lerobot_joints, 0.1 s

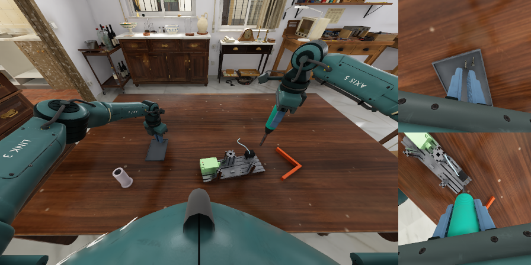R joints 86 52 -74 97 -91 102 -25, 479 -270 270, 1 1 -100, 94 -35 0, 36. L joints 83 19 -120 47 -72 62 -4, 596 216 34, 1 0 -100, -49 -87 -1, 11. Torso joints 407. Base. Head 0 45. Camera 111 0 577, 71 0 -71, 0 -100 0
{"right_j1.pos": 85.8, "right_j2.pos": 52.3, "right_j3.pos": -74.1, "right_j4.pos": 97.1, "right_j5.pos": -90.8, "right_j6.pos": 101.9, "right_j7.pos": -25.4, "right_grip.pos": 33, "left_j1.pos": 83.2, "left_j2.pos": 19.1, "left_j3.pos": -120.2, "left_j4.pos": 47.5, "left_j5.pos": -71.9, "left_j6.pos": 61.9, "left_j7.pos": -3.6, "left_grip.pos": 10, "t1.pos": 407.2, "forward.pos": 0.0, "left.pos": 0.0, "turn_left.pos": 0.0, "pan.pos": 0.0, "tilt.pos": 45.1}

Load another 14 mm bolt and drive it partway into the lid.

{"right_j1.pos": 85.9, "right_j2.pos": 52.3, "right_j3.pos": -74.0, "right_j4.pos": 97.2, "right_j5.pos": -90.7, "right_j6.pos": 102.1, "right_j7.pos": -25.3, "right_grip.pos": 0, "left_j1.pos": 81.7, "left_j2.pos": 18.3, "left_j3.pos": -120.1, "left_j4.pos": 45.6, "left_j5.pos": -72.0, "left_j6.pos": 61.2, "left_j7.pos": -4.4, "left_grip.pos": 10, "t1.pos": 407.3, "forward.pos": 0.0, "left.pos": 0.0, "turn_left.pos": 0.0, "pan.pos": 0.0, "tilt.pos": 45.1}
